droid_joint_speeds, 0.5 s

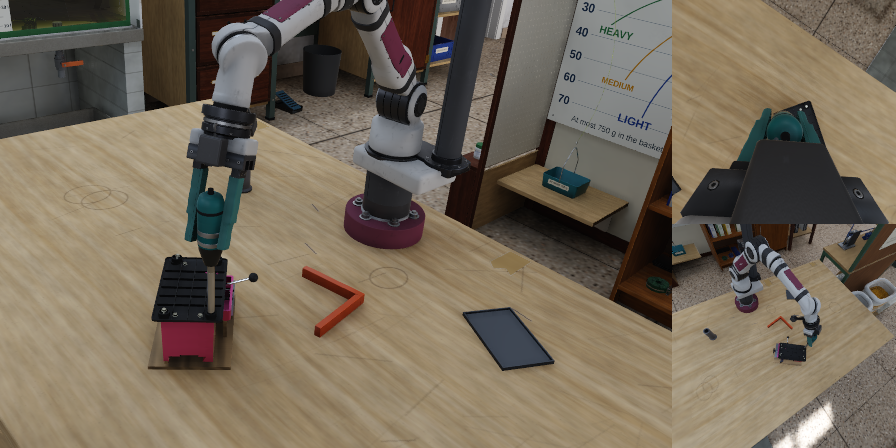R joints -12 36 71 -10 62 -35, 541 142 235, 31 17 -94, 46 -89 -1, 37. Camera 973 785 699, -63 -60 -49, -72 68 9

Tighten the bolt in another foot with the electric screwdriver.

[0.00, 0.01, 0.02, 0.01, -0.04, 0.01, 0.66]
